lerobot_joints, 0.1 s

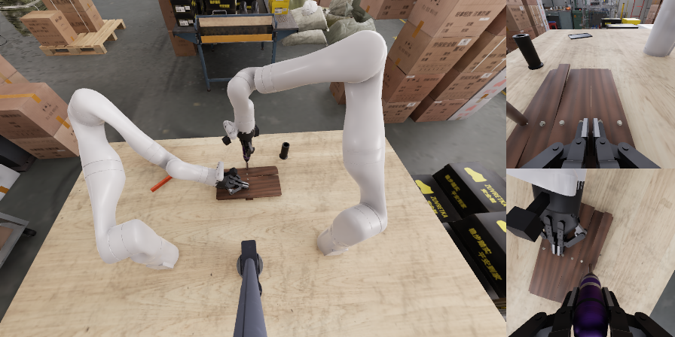R joints 17 38 -38 87 25 65 50, 441 -15 180, 0 -1 -100, 94 34 0, 33. L joints -20 69 -45 134 43 -21 50, 341 10 43, 0 -83 -56, -100 0 -1, 6. Camera -89 -5 814, 56 -4 -83, -7 -100 0
{"right_j1.pos": 17.0, "right_j2.pos": 37.7, "right_j3.pos": -38.3, "right_j4.pos": 86.5, "right_j5.pos": 25.1, "right_j6.pos": 64.8, "right_j7.pos": 49.6, "right_grip.pos": 38, "left_j1.pos": -19.9, "left_j2.pos": 69.2, "left_j3.pos": -45.1, "left_j4.pos": 134.3, "left_j5.pos": 42.9, "left_j6.pos": -21.1, "left_j7.pos": 49.5, "left_grip.pos": 7}

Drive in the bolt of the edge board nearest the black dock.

{"right_j1.pos": 17.2, "right_j2.pos": 38.0, "right_j3.pos": -38.1, "right_j4.pos": 86.7, "right_j5.pos": 25.4, "right_j6.pos": 64.5, "right_j7.pos": 49.4, "right_grip.pos": 27, "left_j1.pos": -19.3, "left_j2.pos": 69.4, "left_j3.pos": -44.5, "left_j4.pos": 134.1, "left_j5.pos": 42.6, "left_j6.pos": -21.2, "left_j7.pos": 49.6, "left_grip.pos": 9}
